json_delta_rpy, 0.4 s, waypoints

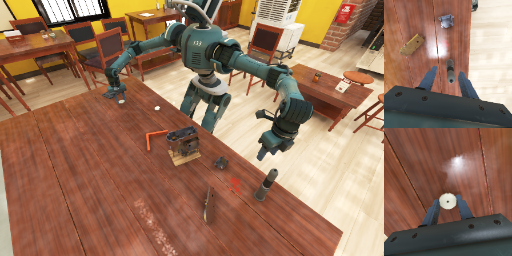R 502 -310 48, 0 5 -100, 99 -10 -1, 40. L 353 678 270, 0 -7 -100, -96 28 -2, 52. Base. Camera 806 777 766, -48 -53 -70, -74 67 1

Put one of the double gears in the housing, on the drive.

{"right": {"position": {"x": -11.8, "y": 69.6, "z": 44.5}, "rotation": {"roll": 20.6, "pitch": 5.1, "yaw": -8.9}, "grip": 0.27}, "left": {"position": {"x": 14.4, "y": -94.1, "z": -1.1}, "rotation": {"roll": -9.5, "pitch": -0.4, "yaw": -1.9}, "grip": 0.45}}
